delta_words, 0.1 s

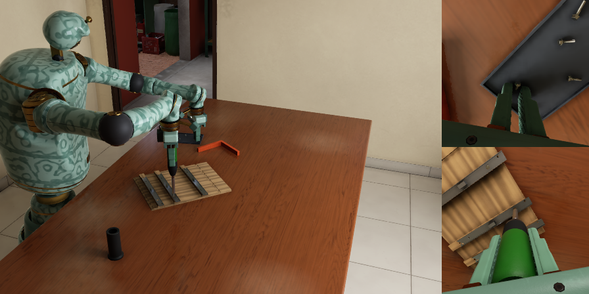R -164 772 1428, 1 100 0, 10 0 -99, 34. L -103 922 1920, 0 100 0, -39 0 92, 10. Base. Camera 937, 0 45 89, 100 -1 0

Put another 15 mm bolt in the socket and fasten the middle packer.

R right 2 near 1 tipaway 0 close 34 L right 0 B500500500
